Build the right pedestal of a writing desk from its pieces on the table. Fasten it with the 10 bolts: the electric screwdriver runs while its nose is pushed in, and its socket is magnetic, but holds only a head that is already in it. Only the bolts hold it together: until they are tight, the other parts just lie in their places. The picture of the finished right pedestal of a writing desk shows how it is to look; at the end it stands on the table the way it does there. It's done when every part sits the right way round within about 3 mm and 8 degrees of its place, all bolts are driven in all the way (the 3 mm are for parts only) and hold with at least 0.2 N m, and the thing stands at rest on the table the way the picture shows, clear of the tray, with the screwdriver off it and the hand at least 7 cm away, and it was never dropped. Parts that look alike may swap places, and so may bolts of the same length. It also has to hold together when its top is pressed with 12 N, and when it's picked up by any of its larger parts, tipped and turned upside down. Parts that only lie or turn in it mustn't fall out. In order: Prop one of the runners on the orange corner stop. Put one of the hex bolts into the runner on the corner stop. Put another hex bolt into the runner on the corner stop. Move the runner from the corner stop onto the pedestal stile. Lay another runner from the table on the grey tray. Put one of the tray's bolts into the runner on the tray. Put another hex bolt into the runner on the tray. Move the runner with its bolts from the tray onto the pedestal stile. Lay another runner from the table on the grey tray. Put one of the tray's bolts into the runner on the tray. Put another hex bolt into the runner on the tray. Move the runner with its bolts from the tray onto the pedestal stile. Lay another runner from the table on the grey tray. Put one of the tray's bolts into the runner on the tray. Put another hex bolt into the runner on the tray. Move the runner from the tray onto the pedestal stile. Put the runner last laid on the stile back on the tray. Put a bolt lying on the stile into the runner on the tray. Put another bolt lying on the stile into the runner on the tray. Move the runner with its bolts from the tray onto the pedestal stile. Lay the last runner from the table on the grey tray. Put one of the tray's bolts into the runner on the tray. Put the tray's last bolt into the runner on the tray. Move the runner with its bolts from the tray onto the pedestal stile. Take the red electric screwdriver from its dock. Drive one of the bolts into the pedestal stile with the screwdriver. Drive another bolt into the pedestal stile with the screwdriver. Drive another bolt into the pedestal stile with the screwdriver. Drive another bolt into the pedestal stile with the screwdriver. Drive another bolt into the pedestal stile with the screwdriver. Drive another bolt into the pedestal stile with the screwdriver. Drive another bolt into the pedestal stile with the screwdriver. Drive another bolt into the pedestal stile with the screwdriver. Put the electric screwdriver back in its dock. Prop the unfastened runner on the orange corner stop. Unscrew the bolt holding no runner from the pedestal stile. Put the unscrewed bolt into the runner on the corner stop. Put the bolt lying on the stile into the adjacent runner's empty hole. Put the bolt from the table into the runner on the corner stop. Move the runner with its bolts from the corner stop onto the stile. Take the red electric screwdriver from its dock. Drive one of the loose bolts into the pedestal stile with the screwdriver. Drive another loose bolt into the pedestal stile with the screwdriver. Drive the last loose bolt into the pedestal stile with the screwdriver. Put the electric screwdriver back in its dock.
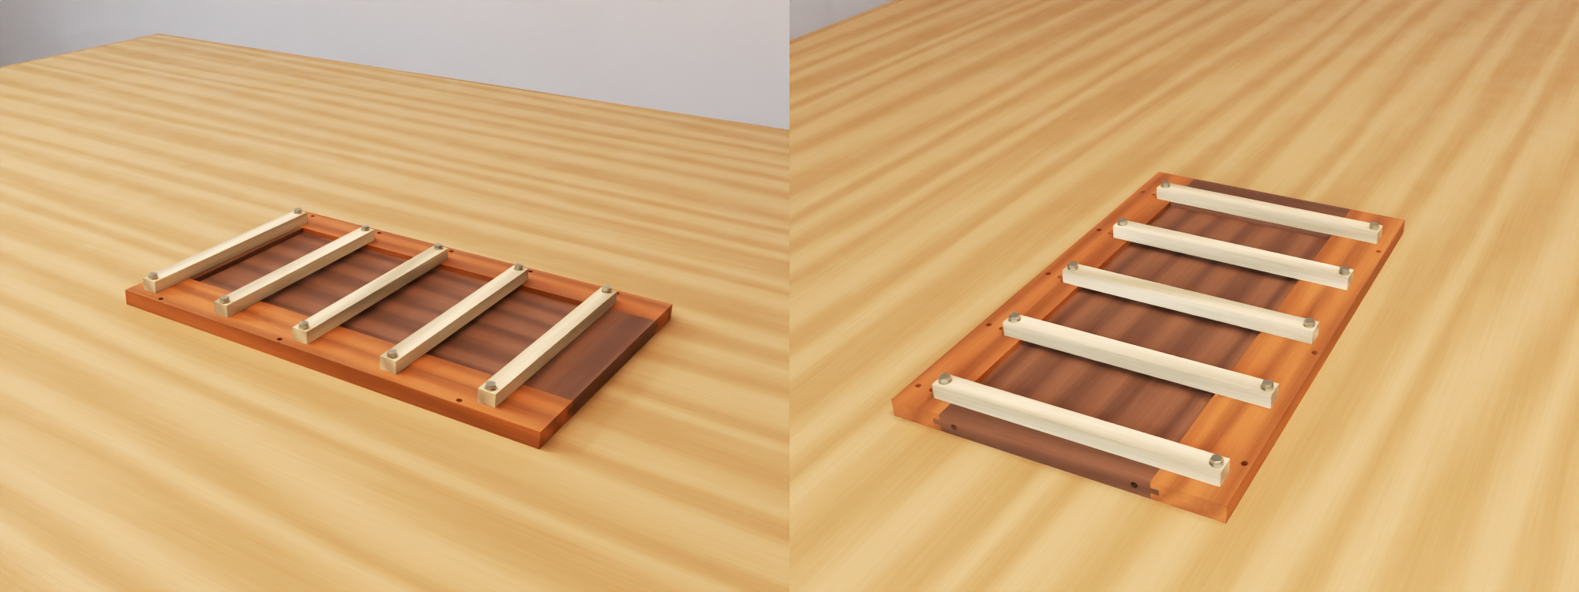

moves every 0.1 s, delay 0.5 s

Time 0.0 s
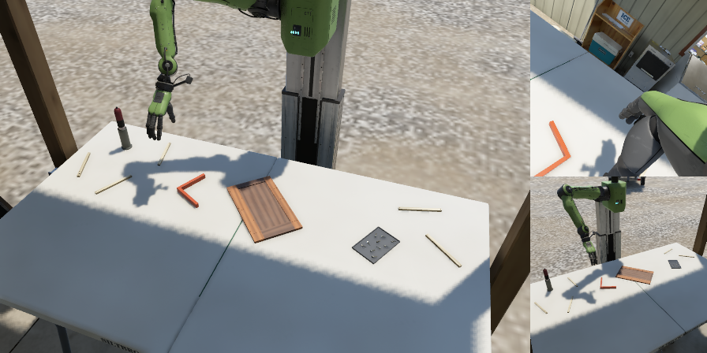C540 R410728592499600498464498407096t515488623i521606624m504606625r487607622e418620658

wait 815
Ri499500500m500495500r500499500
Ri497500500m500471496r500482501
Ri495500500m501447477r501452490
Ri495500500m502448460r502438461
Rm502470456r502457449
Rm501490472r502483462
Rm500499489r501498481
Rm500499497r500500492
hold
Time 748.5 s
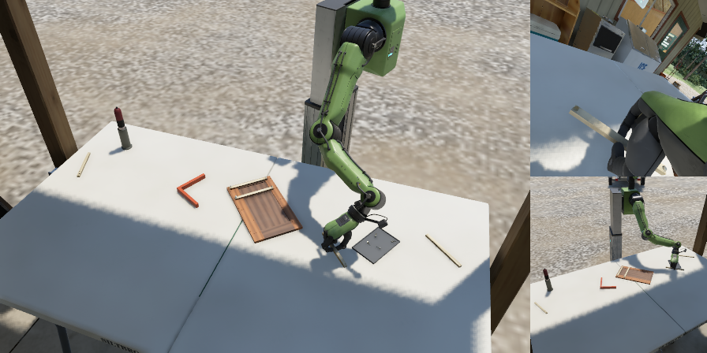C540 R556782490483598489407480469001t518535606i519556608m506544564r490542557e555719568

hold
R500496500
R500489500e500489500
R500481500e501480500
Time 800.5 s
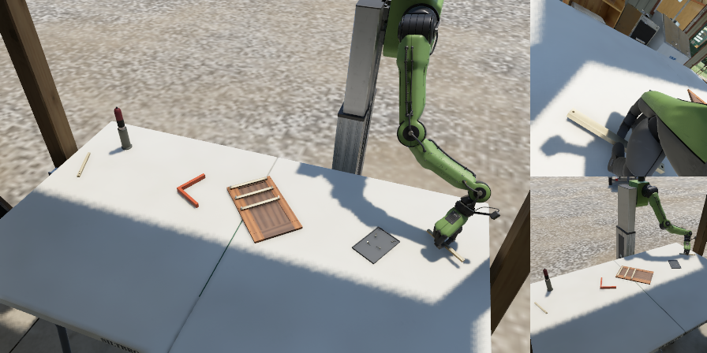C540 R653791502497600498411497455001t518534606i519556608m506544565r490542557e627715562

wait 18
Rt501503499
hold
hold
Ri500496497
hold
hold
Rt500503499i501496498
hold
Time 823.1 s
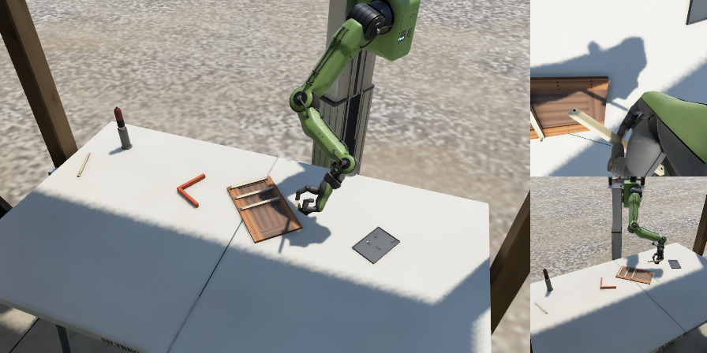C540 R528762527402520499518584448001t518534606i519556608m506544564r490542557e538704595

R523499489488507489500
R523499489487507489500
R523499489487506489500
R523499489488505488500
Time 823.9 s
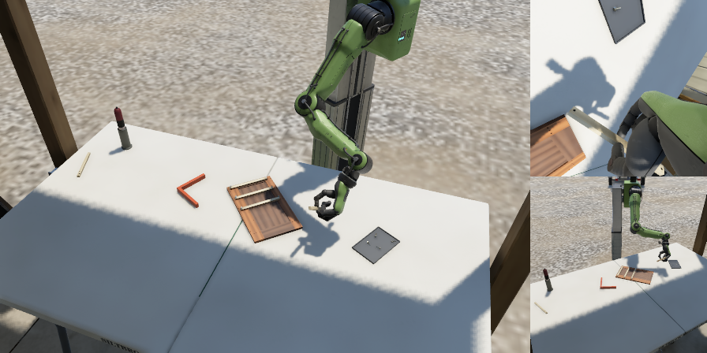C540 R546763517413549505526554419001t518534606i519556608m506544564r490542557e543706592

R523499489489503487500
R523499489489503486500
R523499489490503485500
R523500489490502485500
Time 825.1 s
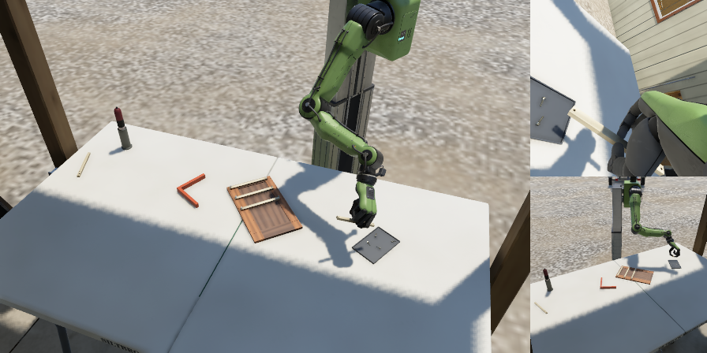C540 R577765502458589483526494404001t518534606i519556608m506544564r490542557e547709593

R514524492500509485500
R510529494503510487500
R506534496505510491500
R503533498506508495500
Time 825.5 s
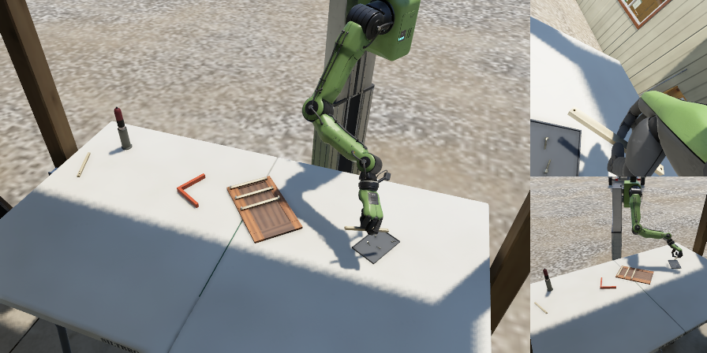C540 R586771498480596478516482403001t518534606i519556608m506544564r490542557e552712593

R501525499505506497500
R499514500
R499505501501501499500
hold
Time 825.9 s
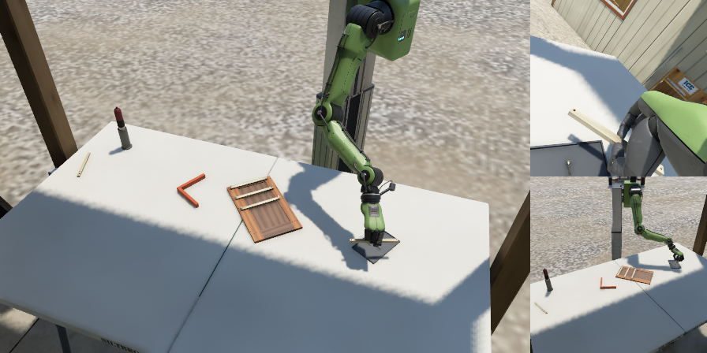C540 R591784496496599484498484401001t518534606i519556608m506544564r490542557e562716591

hold
hold
hold
hold
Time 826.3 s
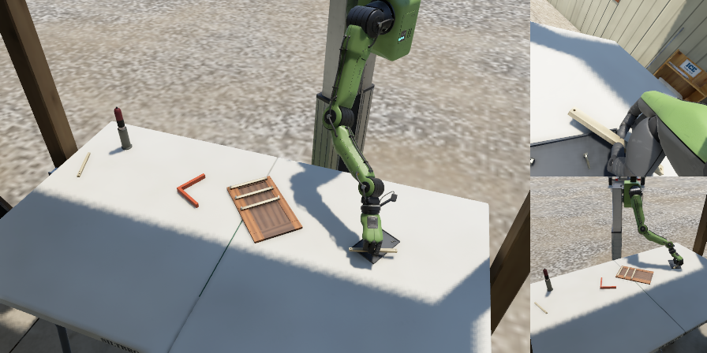C540 R591791496498599488492488401001t518534606i519556608m506544564r490542557e568717589

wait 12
R501502500501501500500
R502504500502501501500
R501506500502501501500
R500507500
R500505501501500500500
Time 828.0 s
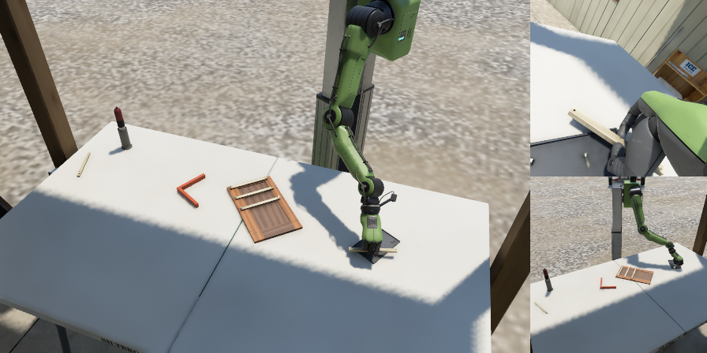C540 R591791496498599488492488401001t518534606i519556608m506544564r490542557e568717589

hold
hold
hold
hold
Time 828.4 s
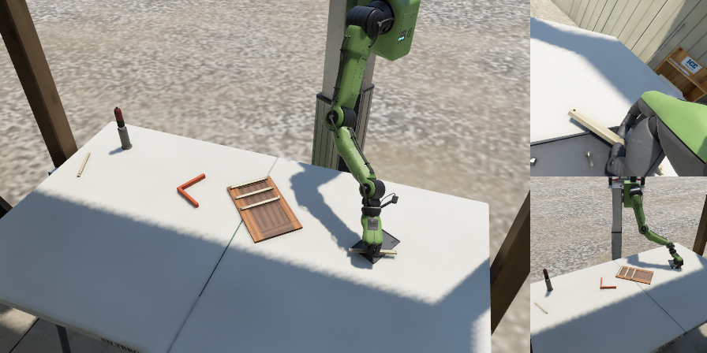C540 R592794496497600491491491401001t518534606i519556608m506544564r490542557e570717588

hold
R500500500
R500501499
hold
R501501500
hold
R500501500
R500501500
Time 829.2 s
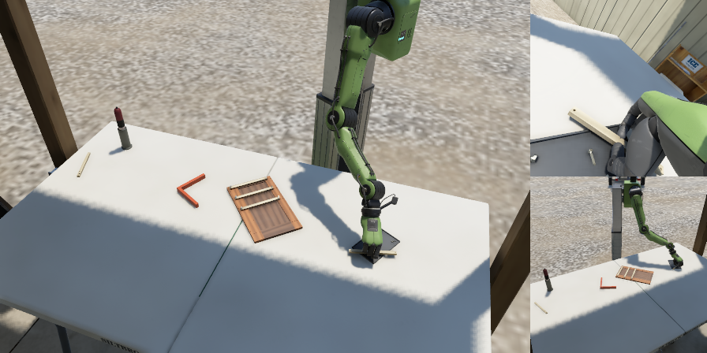C540 R592794496497600492491491401001t518534606i519556608m506544564r490542557e571717588

hold
R500501500
hold
R500501500
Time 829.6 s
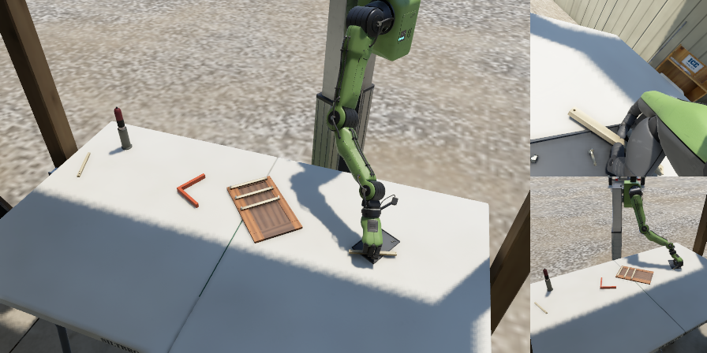C540 R592795496497600492491491401001t518534606i519556608m506544564r490542557e571717587

hold
R500500500
hold
hold
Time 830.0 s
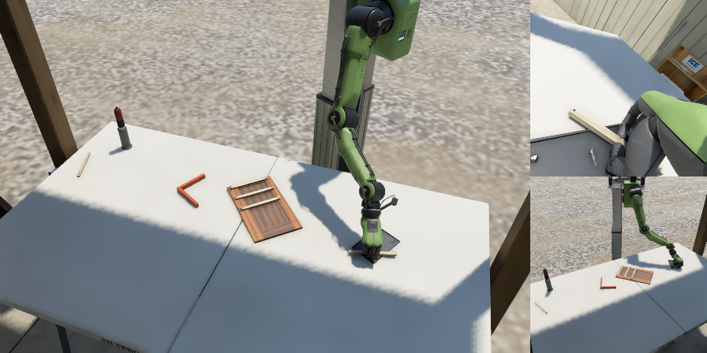C540 R592795496498600492491492401001t518534606i519556608m506544564r490542557e572717587

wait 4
Rt500502499i500498499
Rt500501500i500499500
R500500501t500499500i500501500
Rt500497501i500502500
Rt500497500i500502500
hold
Rt500498500i500505500m500500502r500499502
Rt500499500i499504500m500499505r500499505
Rm500499507r500498506
Rt499501500i499501500m500500506r500499506
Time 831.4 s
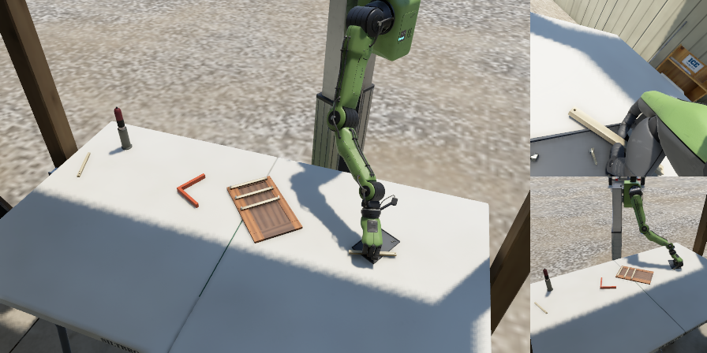C540 R592795496498600492491492401004t518532607i519558608m506544564r490542557e572717587

Rt499500500i500501500m500500504
Rr500500503
R500499500m500500502
R500497499
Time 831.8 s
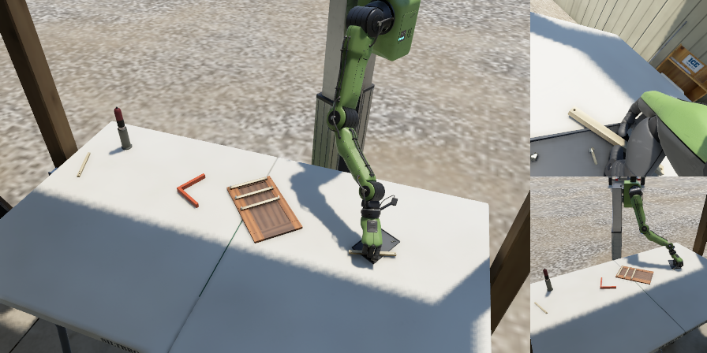C540 R592795496498600492491492401008t518530607i518562608m506544568r490541560e572717587

R500495500t501501500
R500492500
R501488501499500501500
R501483501
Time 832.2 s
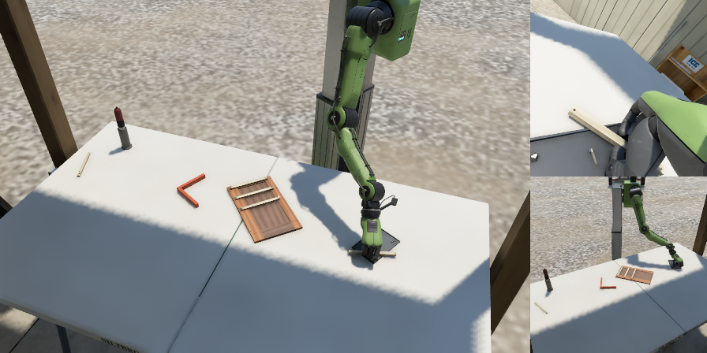C540 R592795496498600492491492401008t517530607i518563608m506543573r490540566e572717587

R501482500499501501500
R500489500
hold
R501500500
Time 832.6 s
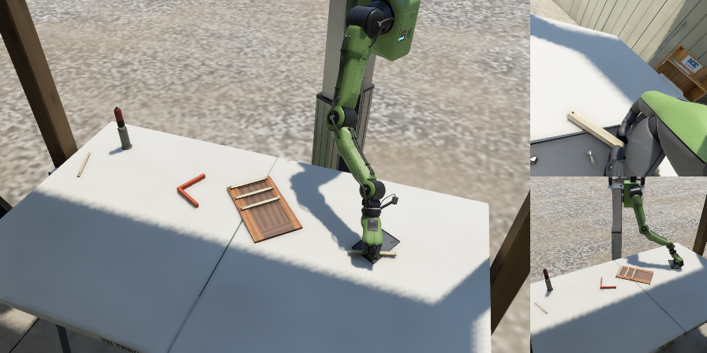C540 R592793496497600491491491401008t518531607i518563608m506543574r490540566e569717588

hold
hold
hold
hold
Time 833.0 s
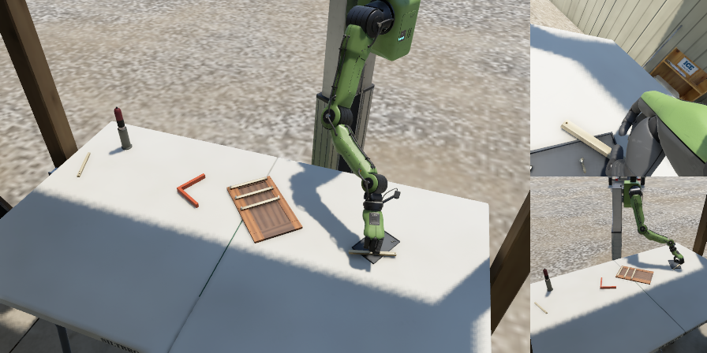C540 R592787496496599490490490401008t518531607i518563608m506543574r490540566e567716589

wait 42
Rt500502500i500498500
R498497498499501499500t500502499i500497499
R496493496498503498500t500506497i501494497m500500497r500500497
R493490493498505497500t501510495i502490495
R491489491498507497500t501514493i502488493m500500497r500500497
R492489492498506497500t501510496i502491496m500500497r500500497
R494492494498504497500t499494503i499506505m500500503r500500502
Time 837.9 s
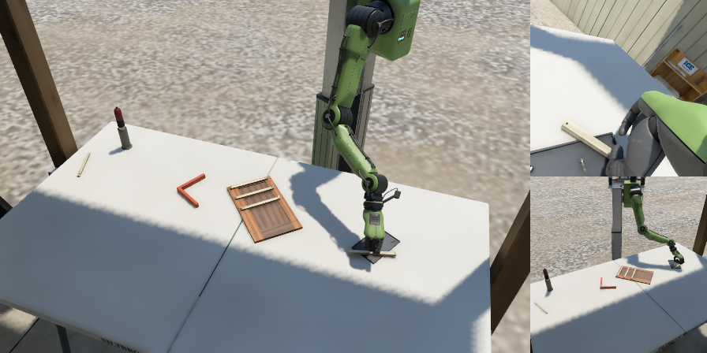C540 R592787496496599490490490401007t518531607i518563608m506543574r490540566e567716589

R496495497t499493503m500499503r500500504
R498498499500501500500t499494503m500500504
Ri499502501
R500500500500500500500t500499501
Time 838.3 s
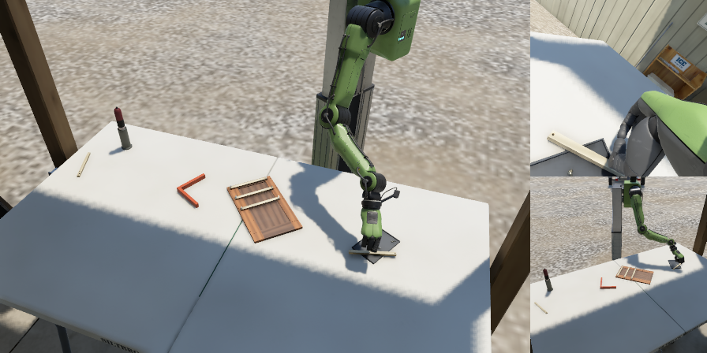C540 R589782492499599487482487403000t519541602i520553603m506543571r490540563e564715588

hold
B501500502
R505499499500499500500 B505500512
R518499497500497499500 B512500529
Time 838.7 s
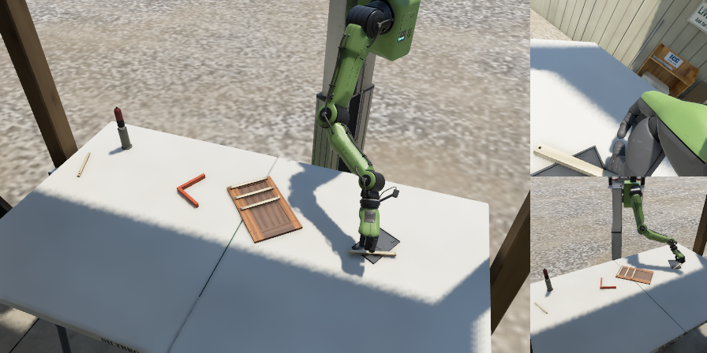C540 R588781491501599486478486403001t518535606i519559608m507543574r490540566e563714587

R534500495501494499500 B519501547
R542500495501493500500 B524501557
R536500498501494500500 B525501559
R517500501 B523501553
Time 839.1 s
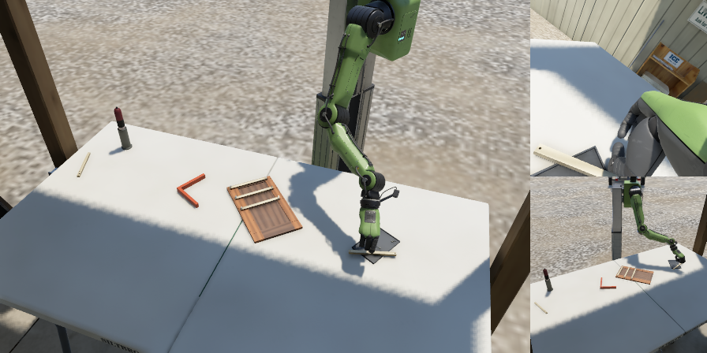C540 R591780490501599485480486403002t518535606i518559608m507543574r490540566e565714586

R497498502 B517501540
R478498500499503500500 B509500521
R464500497499507500500
R461501496499507500500
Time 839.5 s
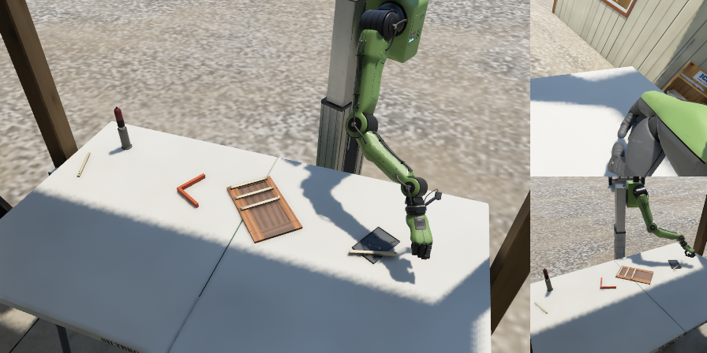C540 R641781483506599488504488401002t518535606i518559608m507543574r490540566e595716572

R471500497499505500500
R486500498
R496500499500501500500
hold
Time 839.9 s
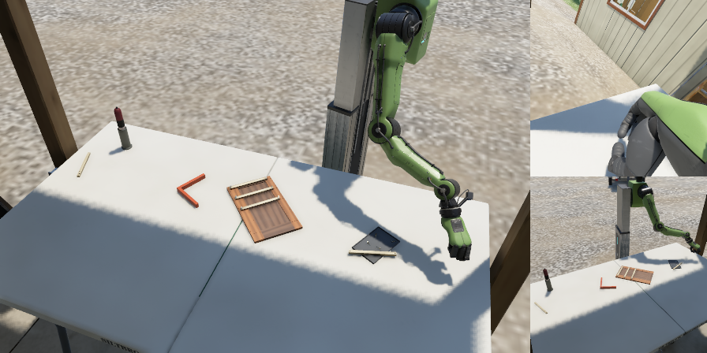C540 R652781481505599487508487401002t518535606i518559608m507543574r490540566e601715568

hold
hold
hold
hold
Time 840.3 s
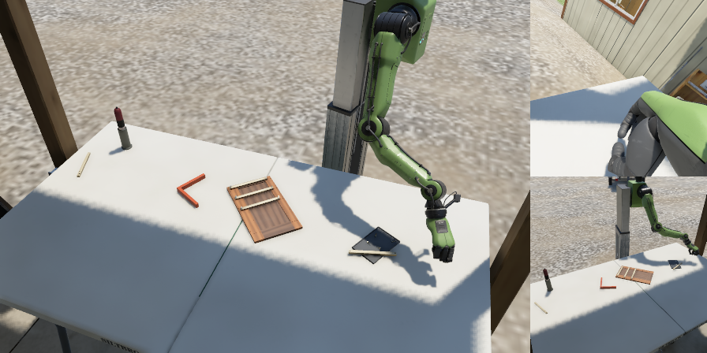C540 R643781480505599486503486401002t518535606i518559608m507543574r490540566e596714568

hold
hold
R497500502500502500500
R491500506501504499500
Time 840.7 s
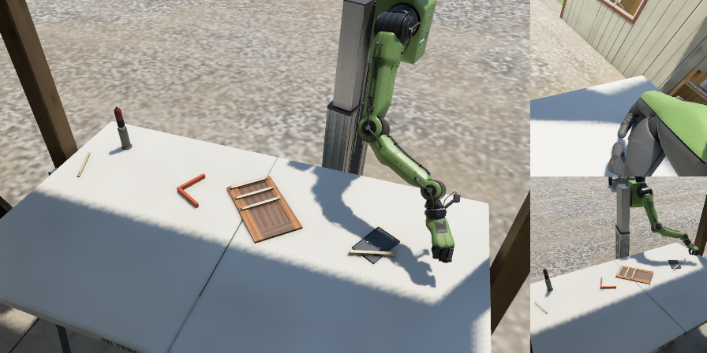C540 R643781480505599486503486401002t518535606i518559608m507543574r490540566e595714568

R483500511502508498500
R476500515503512498500
R472501518503515498500
R470501520503516497500
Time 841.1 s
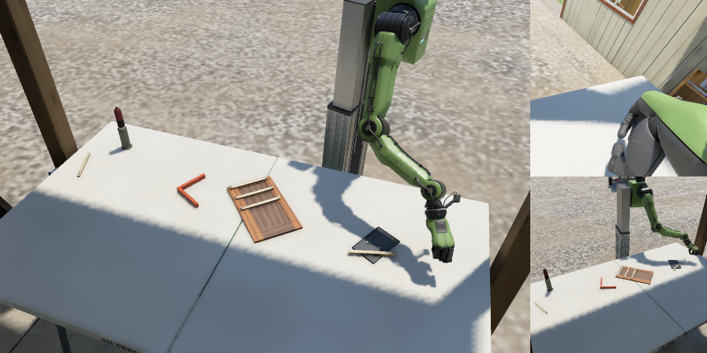C540 R642781481505599486502486401002t518535606i518559608m507543574r490540566e595714568

R469501520502517498500
R468499519502518499500
R469499519501518499500
R471499519500518499500
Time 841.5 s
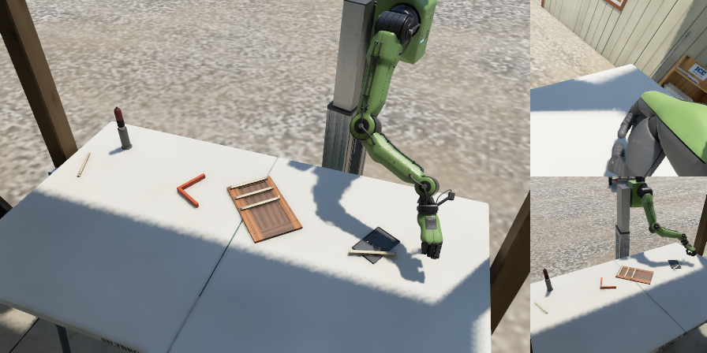C540 R632781487506599489485490402002t518535606i518559608m507543574r490540566e586713571

R472500519500518499500
R471501518499518499500
R471502517499518499500
R473502517498518500500
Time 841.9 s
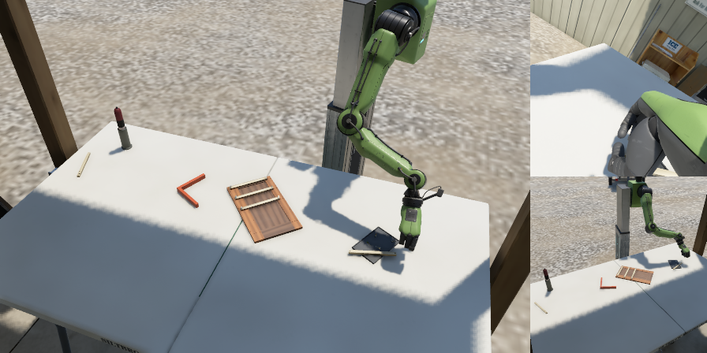C540 R618781495506599490459493409002t518535606i518559608m507543574r490540566e575710574

R474502516498518500500
R474504516497518499500
R476507515497516498500
R478511513497515498500
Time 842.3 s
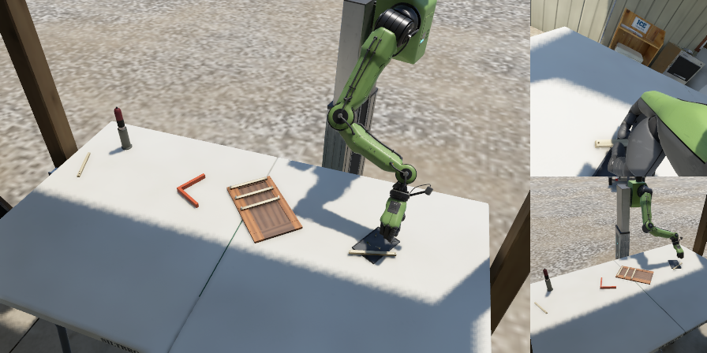C540 R605781503505599487436493424002t518535606i518559608m507543574r490540566e567707576

R483514510499512498500
R492515506500508498500
R498512503500504498500
hold
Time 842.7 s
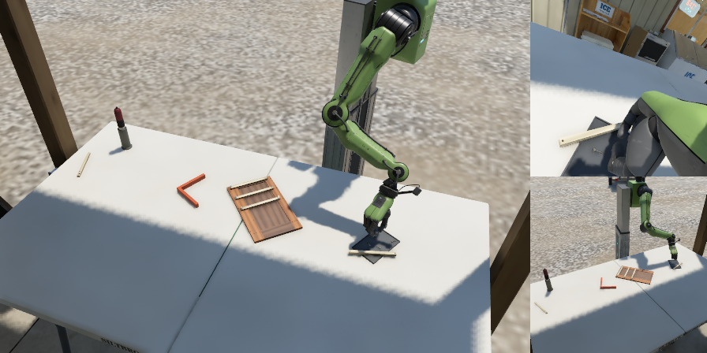C540 R594783510503598482418492443002t518535606i518559608m507543574r490540566e563706579

R500501500500500500500
hold
hold
hold
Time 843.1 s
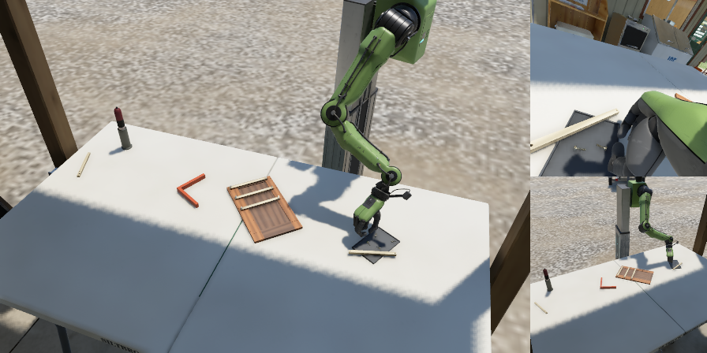C540 R589789513504598480411494455002t518535606i518559608m507543574r490540566e564708582

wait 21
R501503497501500501500
R503507494502501501500
R504510492502501500500
R504512491502500499500
R503510493
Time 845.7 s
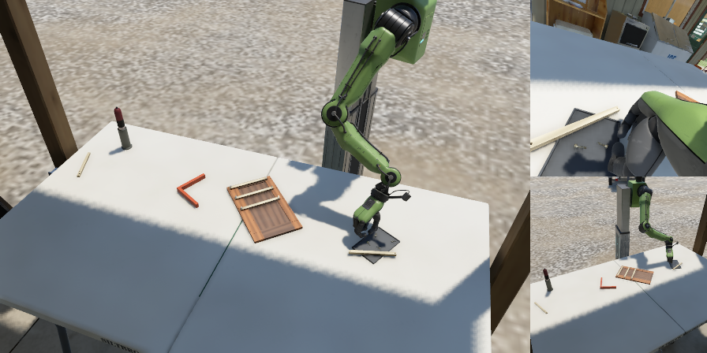C540 R589789513504598480411494455002t518535606i518559608m507543574r490540566e564708582

R501507497501500499500
R500505500
hold
hold
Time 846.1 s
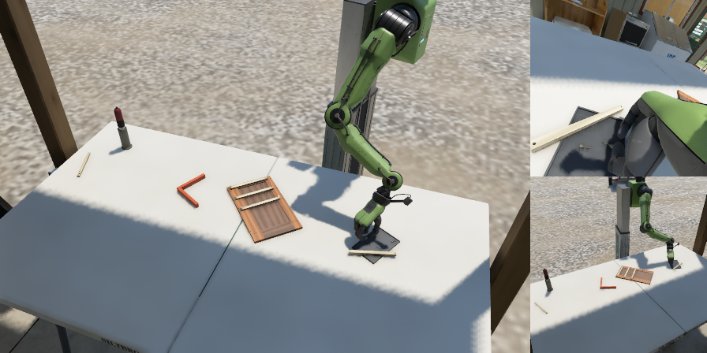C540 R590792510503598483411495455002t518535606i518559608m507543574r490540566e570711580

hold
hold
hold
hold
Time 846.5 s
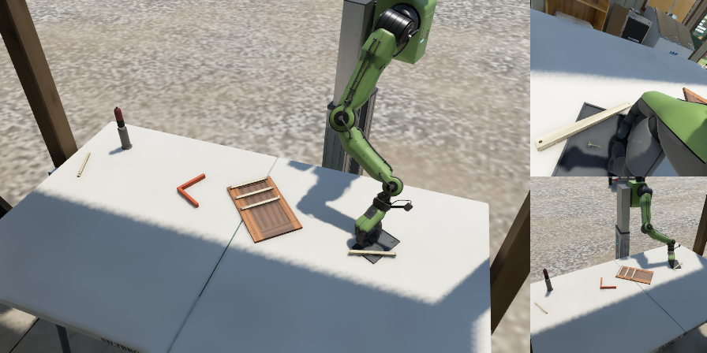C540 R591795509504599484411497455002t518535606i518559608m507543574r490540566e571712580

R500500500
R500501500
R500501499
hold
R500501500
hold
R500501501500500500500
R500501500
R500501500
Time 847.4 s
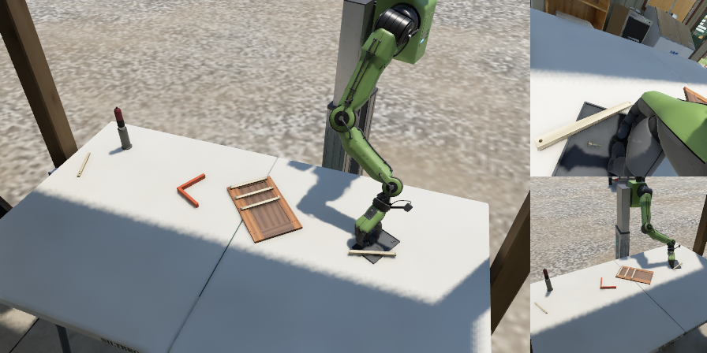C540 R591796509504599484411497455002t518535606i518559608m507543574r490540566e572712580

R501501500
R500501501
R500500500
hold
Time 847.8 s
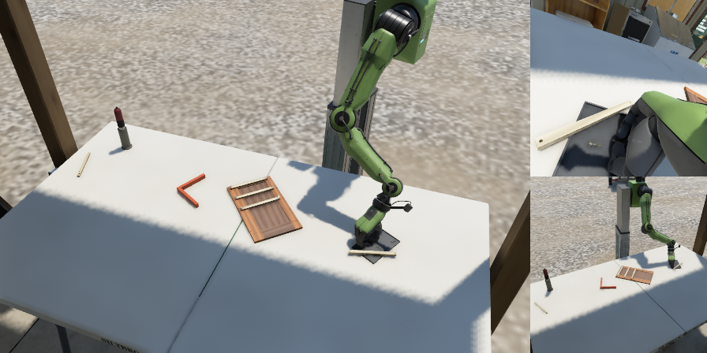C540 R591796509504599484411497455002t518535606i518559608m507543574r490540566e572712580

hold
hold
Ri500501500
hold
hold
R500500501
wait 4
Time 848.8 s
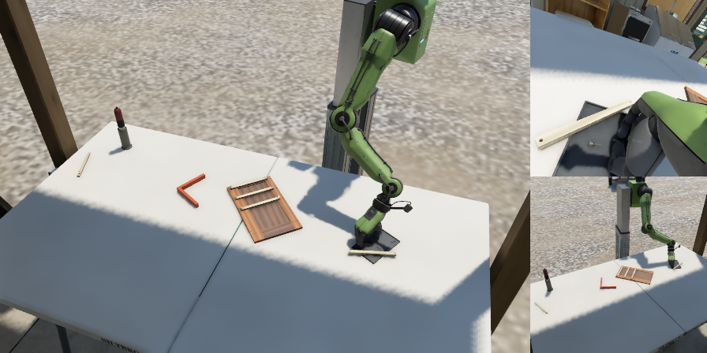C540 R591796509505599485411497455002t518535606i518560608m507543574r490540566e572712580

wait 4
Rt500502500i500498500
R501500500t500504500i501495500
R501500500500500500500
Ri500495500
Ri500495500
R500497500t500501500
R500500500t500503500
Rt500504500
Rt500501499i500498498
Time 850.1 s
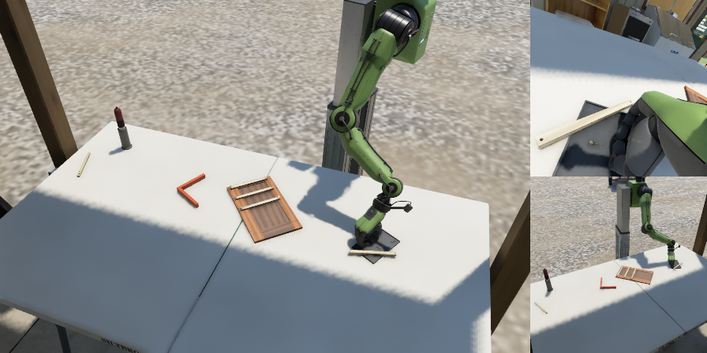C540 R591796509505599485411497455000t518538606i519555608m507543574r490540566e572712580

Rm500500497r500500497
hold
R500499500i500497499m500500497r500500497
R500494500499500501500m500500497r500501497
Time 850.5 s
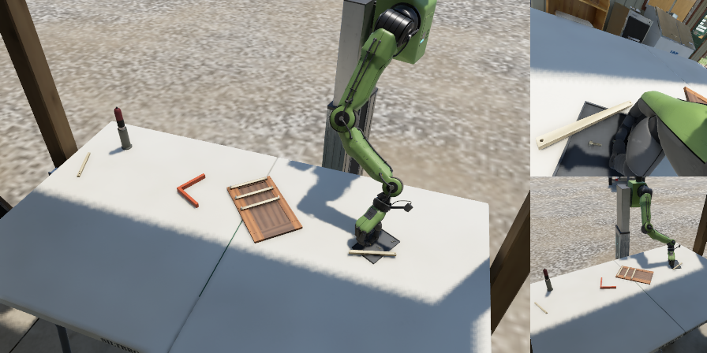C540 R591796509505599484411497455000t518539606i519552608m507543574r490540566e572712580

R500489500
R500488500499500501500t500502499
R500489500499500501500m500500499
R500493500
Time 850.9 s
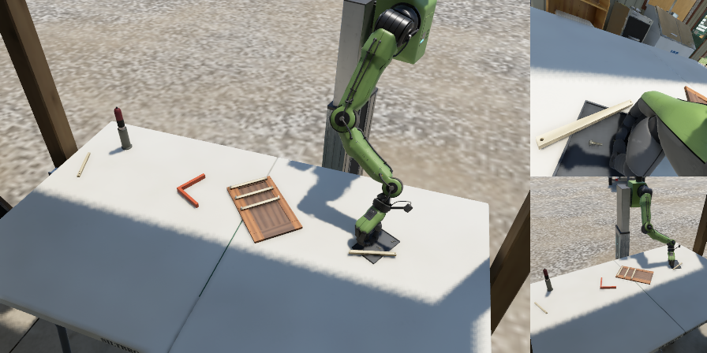C540 R591796509505599485411497455000t518539606i519552607m507543572r490540564e572712580

hold
R500500499500500500500
hold
hold
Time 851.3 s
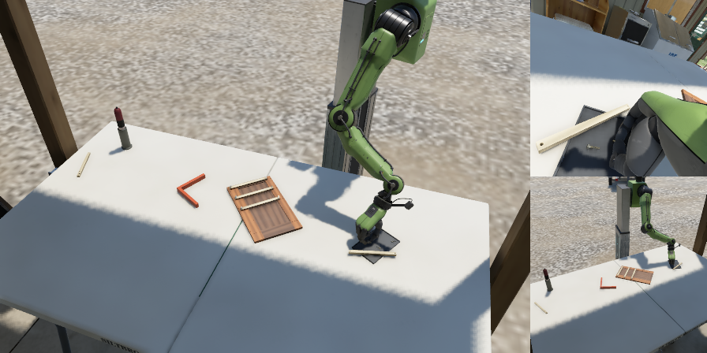C540 R591793509503599483411495455000t518538606i519551608m507543569r490541561e570711580

hold
hold
hold
hold
